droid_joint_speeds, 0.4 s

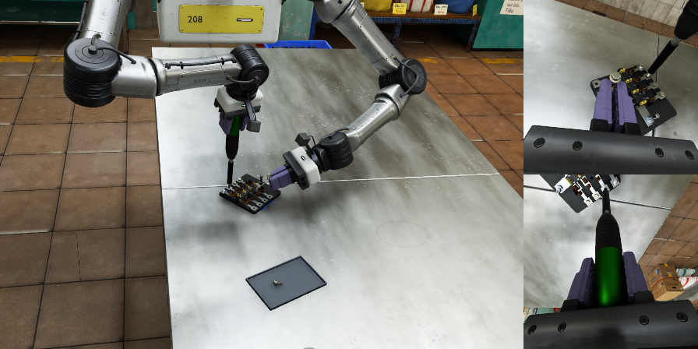R joints 78 14 -98 122 90 -87 88, 280 7 202, -25 -10 -96, 34 -94 0, 31. L joints 15 51 -57 113 -74 26 -74, 347 108 75, 16 -92 -37, -98 -17 0, 4. Torso joints 377. Base. Camera 1389 -206 867, -79 21 -58, 20 98 9

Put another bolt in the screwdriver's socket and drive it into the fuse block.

[-0.01, 0.00, -0.01, -0.01, -0.02, 0.01, 0.00, 1.00, 0.00, 0.00, 0.00, 0.00, 0.00, 0.00, 0.00, 1.00, 0.000, 0.000, 0.000, 0.000]
